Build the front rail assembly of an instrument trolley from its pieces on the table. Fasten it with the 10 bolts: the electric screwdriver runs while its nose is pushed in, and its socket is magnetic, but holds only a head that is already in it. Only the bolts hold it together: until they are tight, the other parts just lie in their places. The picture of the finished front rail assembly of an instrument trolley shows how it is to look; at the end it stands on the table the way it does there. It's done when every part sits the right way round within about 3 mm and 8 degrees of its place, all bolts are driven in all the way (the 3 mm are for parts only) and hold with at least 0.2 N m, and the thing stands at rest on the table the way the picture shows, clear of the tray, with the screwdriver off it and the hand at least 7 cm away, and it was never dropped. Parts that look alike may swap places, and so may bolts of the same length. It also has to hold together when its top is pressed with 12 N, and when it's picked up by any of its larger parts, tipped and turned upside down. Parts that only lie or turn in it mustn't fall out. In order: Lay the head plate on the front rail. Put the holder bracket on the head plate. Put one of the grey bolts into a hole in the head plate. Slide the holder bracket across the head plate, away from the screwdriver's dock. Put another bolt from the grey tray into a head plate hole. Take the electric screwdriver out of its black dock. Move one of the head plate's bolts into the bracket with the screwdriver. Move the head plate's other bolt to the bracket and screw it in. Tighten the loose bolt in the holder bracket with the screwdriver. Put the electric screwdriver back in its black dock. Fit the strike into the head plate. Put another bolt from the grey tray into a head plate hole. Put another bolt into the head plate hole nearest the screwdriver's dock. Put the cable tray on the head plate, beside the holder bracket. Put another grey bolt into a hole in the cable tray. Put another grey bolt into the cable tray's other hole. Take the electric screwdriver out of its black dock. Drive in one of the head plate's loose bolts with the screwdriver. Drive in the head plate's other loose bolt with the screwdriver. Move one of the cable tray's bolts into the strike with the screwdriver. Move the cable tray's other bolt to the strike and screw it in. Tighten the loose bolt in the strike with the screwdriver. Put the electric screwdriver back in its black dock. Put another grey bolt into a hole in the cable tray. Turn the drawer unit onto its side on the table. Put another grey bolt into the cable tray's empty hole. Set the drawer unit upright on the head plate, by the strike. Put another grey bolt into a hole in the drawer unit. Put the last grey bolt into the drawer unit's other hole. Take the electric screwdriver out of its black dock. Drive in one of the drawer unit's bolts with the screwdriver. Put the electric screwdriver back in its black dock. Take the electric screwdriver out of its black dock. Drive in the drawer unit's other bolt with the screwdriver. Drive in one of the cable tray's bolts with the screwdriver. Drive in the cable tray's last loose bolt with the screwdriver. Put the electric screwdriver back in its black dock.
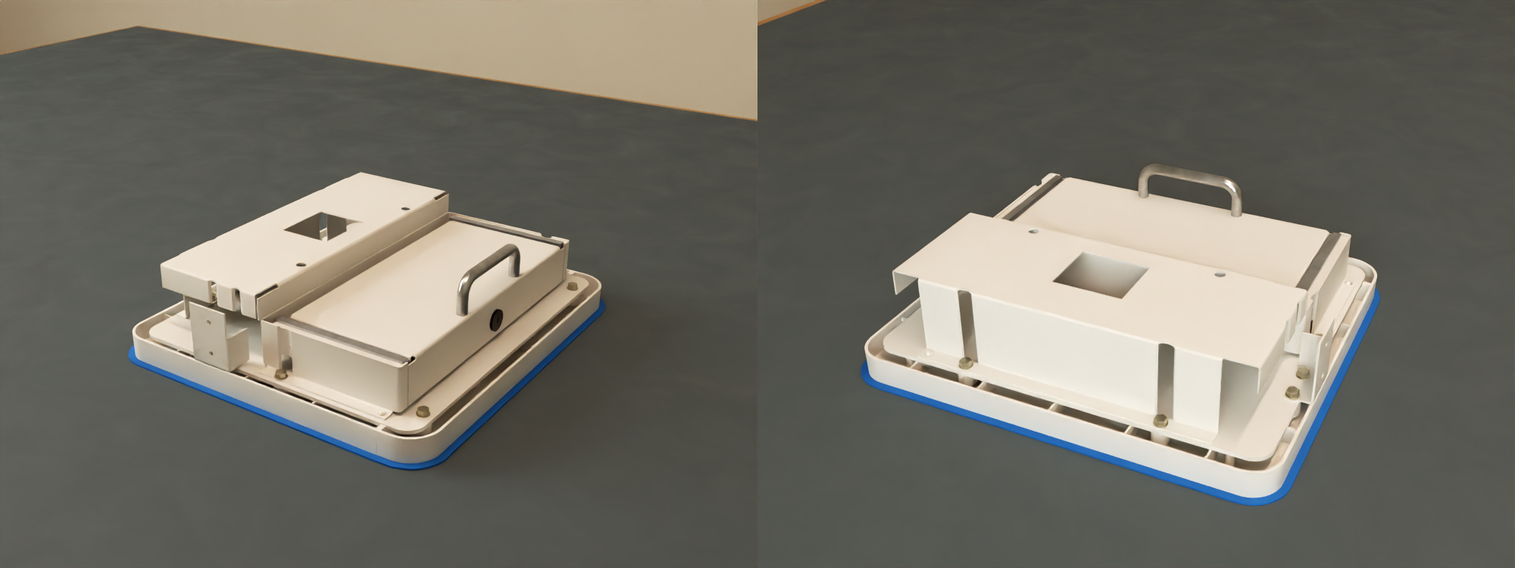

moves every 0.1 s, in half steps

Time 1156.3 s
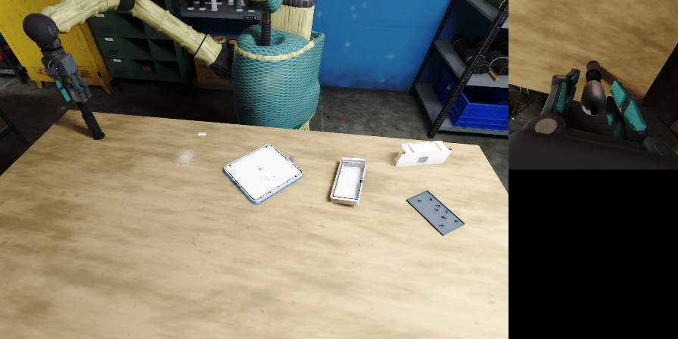C547 R340639468500600500401500513056e362590587

R502498500500500500460
R502498500500500500460
R502498500500500500460
R502500500500500500468
hold
hold
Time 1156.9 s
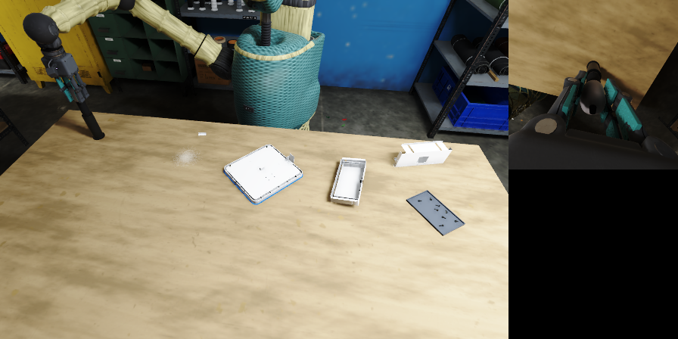C547 R340639468499600500401499513033e362590587

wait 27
R500490500
R500476500
R500448500
R502422496e515480489
R502410496
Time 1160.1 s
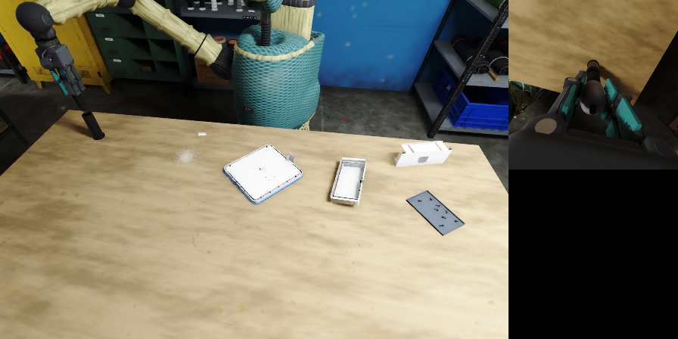C547 R340629468500600500401500513033e364587586

R500410496
R502410496
R504412496e521474477
R531438489
R567476479500496502500
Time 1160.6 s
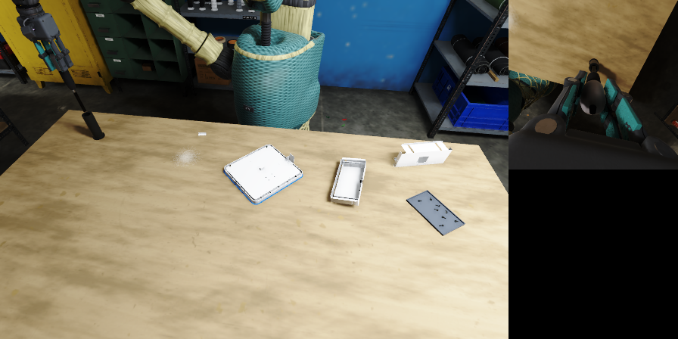C547 R342607466500600500401500513033e370579580

R589500470500492502500
R598508469500492500500e514486491
R596512466500492500500
R594510464500492500500
R596508464498492500500e517484477
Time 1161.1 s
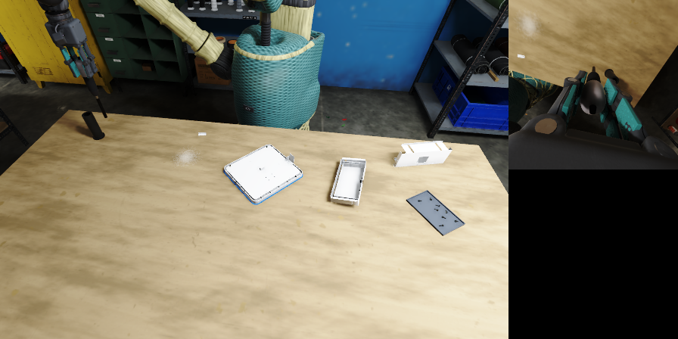C547 R367609458498600500400498506033e375574577

R596510464498492498500
R596512468498492498500
R600514467498490498500e521486471
R602512469500490498500
R595512470500490498500e520486467
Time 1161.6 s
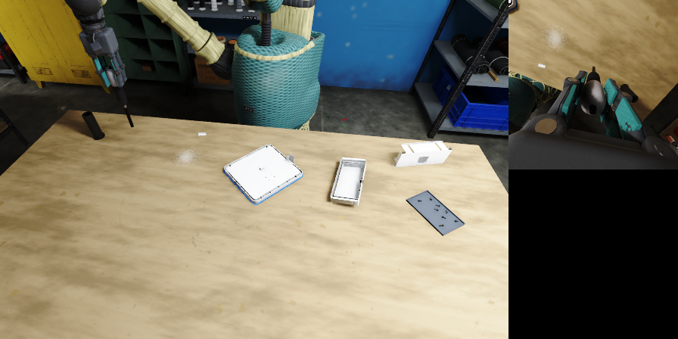C547 R394613449499600499400499497033e382569569

R595510470498488498500
R598510469498486498500
R600510467500486496500e528488457
R598508467500486496500
R596508466500484498500e528492451
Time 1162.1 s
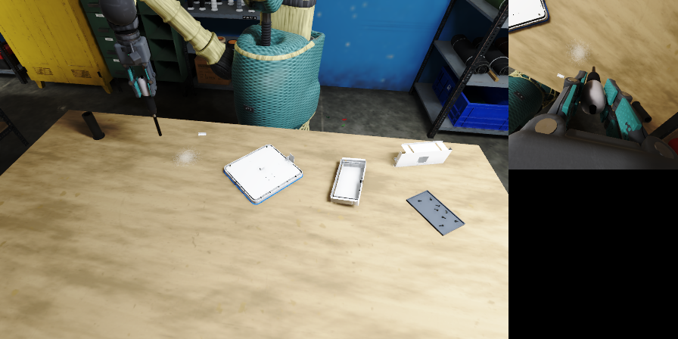C547 R420616441501600499401501485033e389565558

R596508464498482498500
R598512465500482498500
R600512469500482498500e534492448
R602512469500480500500
R598510467500478500500
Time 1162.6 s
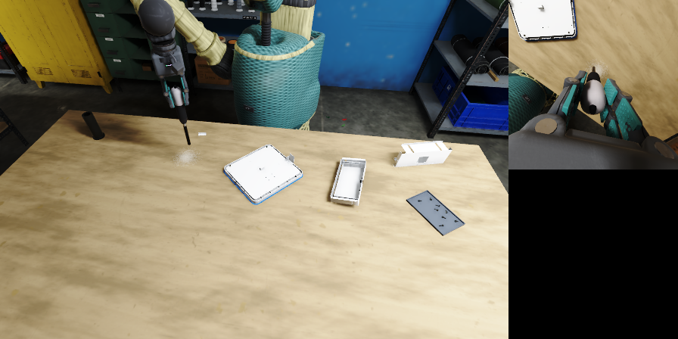C547 R447620432502600499405501468033e399563544

R596508464500476500500e541502440
R596506464500476500500
R594512464500476500500
R594518462500476502500e547506436
R586526468500478502500
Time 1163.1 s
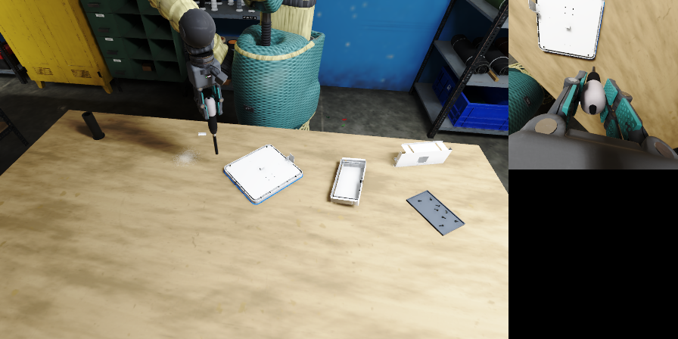C547 R473623422500600500415501448033e412563527

R571532473500480502500
R545532484498488500500
R516528493498496500500
R500518498
R498506500
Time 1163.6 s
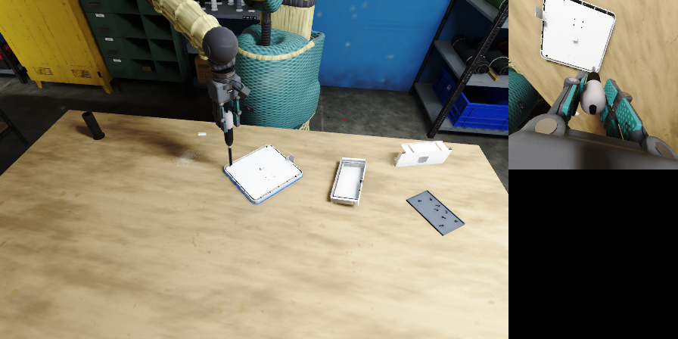C547 R483631418500600500420500440033e418565519

hold
hold
hold
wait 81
R500502500
R502512500
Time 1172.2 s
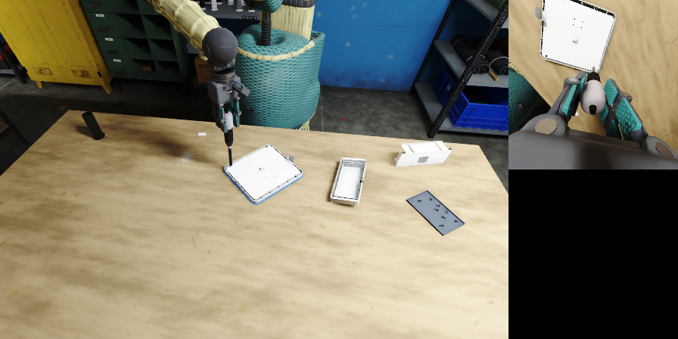C547 R483632418500600500420500440033e418565519

R502518500e492510492
R502518500
R500516500
R502508500
R504502500
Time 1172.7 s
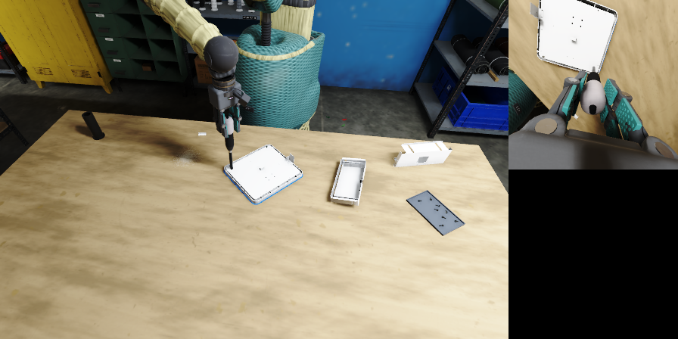C547 R484636418500600500420500440033e417567518

R502502500
hold
hold
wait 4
R500500500
R500496500
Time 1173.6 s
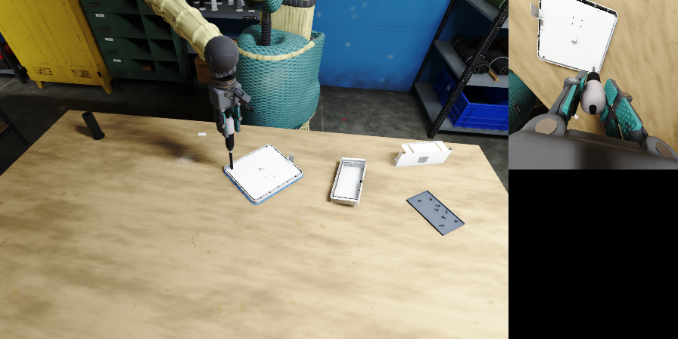C547 R484636418500600500420500440033e417566518

R500490500
R500486500
R500484502
R498490504
R496496508
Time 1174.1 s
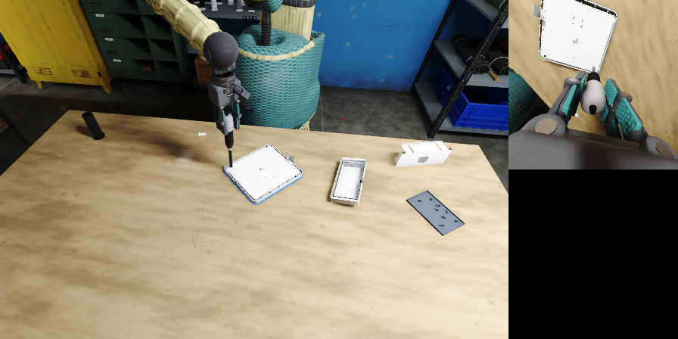C547 R483634419500600500420500440033e417566519

R496500508
R496500508
R496498506
R498498506
hold
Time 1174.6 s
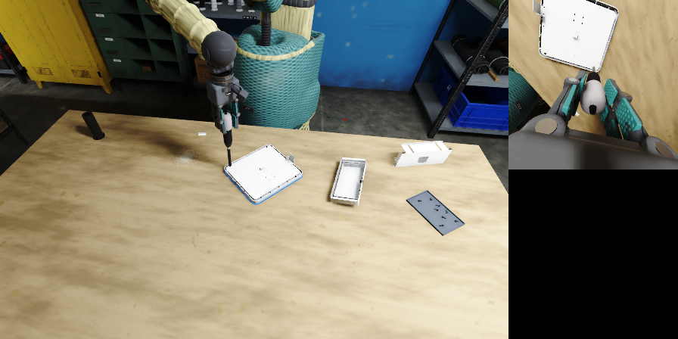C547 R482634420500600500420500440033e416565520

R500498502
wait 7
R500500498
hold
R500500502
R502500504
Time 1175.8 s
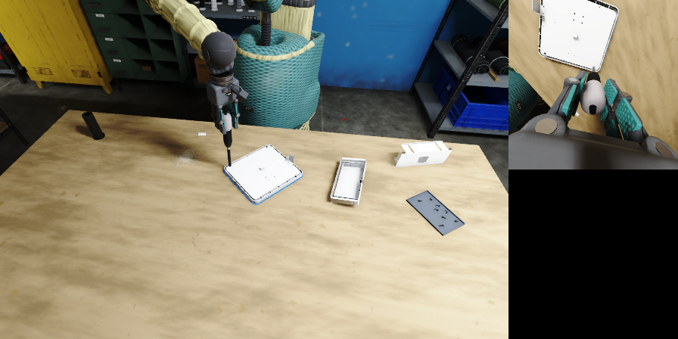C547 R482635421500600500420500440033e415565520

hold
R502500502
hold
hold
R500500502
